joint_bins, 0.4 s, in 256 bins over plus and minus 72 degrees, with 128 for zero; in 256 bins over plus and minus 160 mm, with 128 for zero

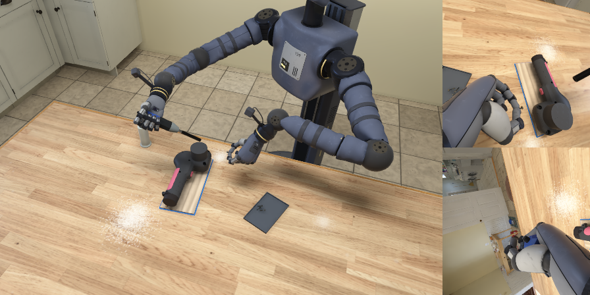R joints 69 14 -56 66 71 -26 132, 760 62 338, 34 87 35, 67 4 -74, 0, tips 37 64 102, 20 37 70, 6 36 70, -10 34 69, -23 32 68. L joints 64 62 -75 129 43 -65 138, 509 152 143, 27 -71 -65, -69 -61 39, 0, tips 18 -39 107, 19 -51 109, 7 -45 63, -10 -43 56, -22 -42 51. Torso joints 626. Base. Camera 992 856 1016, -38 -60 -70, -84 53 0

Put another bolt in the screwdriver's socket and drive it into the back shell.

127 128 128 129 126 128 129 0 128 128 128 127 129 128 128 128 128 128 128 128 128 128 128 128 128 128 128 128 128 128 0 128 128 128 128 128 128 128 128 128 128 128 128 128 128 128 128 128 128 128
